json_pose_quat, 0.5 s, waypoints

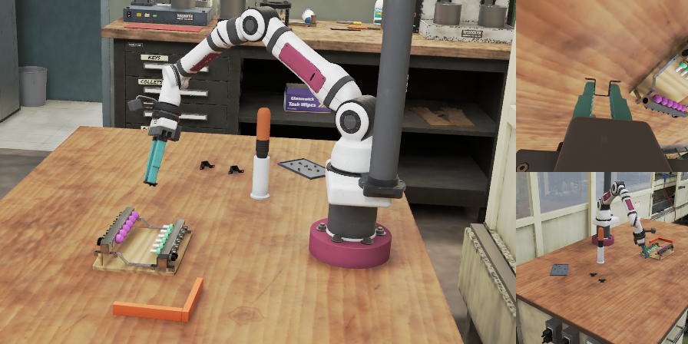R 455 -175 76, 16 41 -90, -46 84 30, 19. Camera 150 1472 652, 3 -95 -31, -100 -5 5
{"arm": {"position": [0.455, -0.175, 0.076], "rotation": [0.129, -0.219, 0.949, 0.185], "gripper": 0.019}}

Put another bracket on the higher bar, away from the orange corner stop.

{"arm": {"position": [0.468, -0.101, 0.092], "rotation": [0.274, -0.449, 0.799, 0.291], "gripper": 0.009}}
